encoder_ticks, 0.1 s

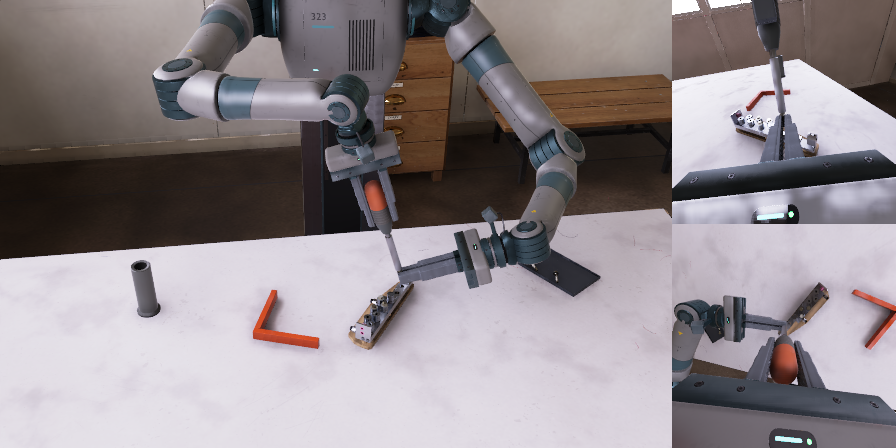R joints 89 14 -82 84 -84 83 69, 631 64 218, -4 27 -96, 3 -96 -28, 35. L joints 39 39 -45 81 -57 63 -82, 630 114 71, 3 -96 -28, -100 -3 0, 4. Torso joints 675. Base. Camera 1829 -33 1032, -82 1 -57, 1 100 -1
3062,2207,1111,3009,1091,2992,2828,35,2486,2486,1533,2967,1402,2763,1117,4,675,0,0,2048

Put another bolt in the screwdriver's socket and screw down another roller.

3056,2205,1108,3008,1086,2987,2828,25,2485,2485,1536,2968,1407,2763,1115,0,675,0,0,2048
